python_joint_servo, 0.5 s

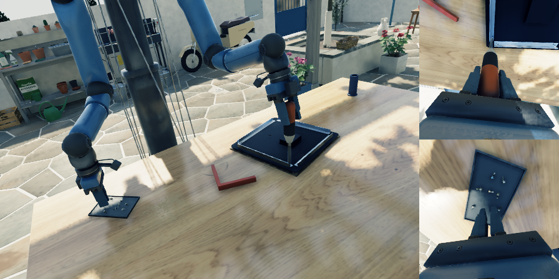R joints 24 -2 89 0 -86 80, 386 -351 793, -1 -1 -100, 97 -24 -1, 12. L joints 4 21 86 0 -90 0, 627 254 961, 30 2 -95, -7 100 0, 39. Torso joints 776. Base. Camera 1183 -272 1342, -80 35 -49, 47 87 -16
right.servo_j([0.415, -0.043, 1.545, -0.004, -1.503, 1.395])
right.gripper.move(0.012)
left.servo_j([0.068, 0.371, 1.503, -0.002, -1.565, 0.000])
left.gripper.move(0.039)
torso.move(0.776)
base.move(0.000, 0.000, 0.000)

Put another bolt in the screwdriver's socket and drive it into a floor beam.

left.servo_j([0.061, 0.366, 1.512, -0.007, -1.569, 0.006])
left.gripper.move(0.029)
